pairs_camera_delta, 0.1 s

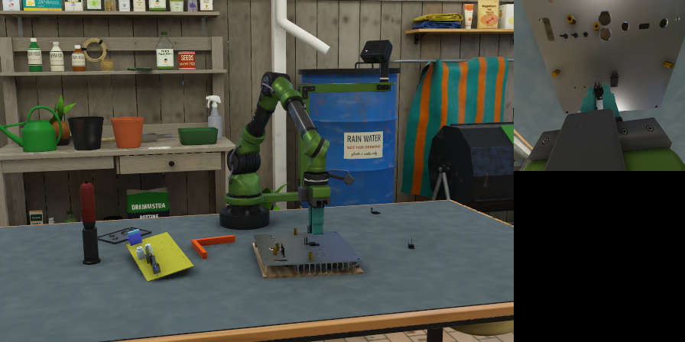R 158 154 1539, 1 98 17, -21 -17 96, 16. Camera 510, -1 -98 -17

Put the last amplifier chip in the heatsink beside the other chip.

position x=-1 y=+12 z=-1 rotation rx=+0.1 ry=+5.4 rz=+0.9 grip=-4
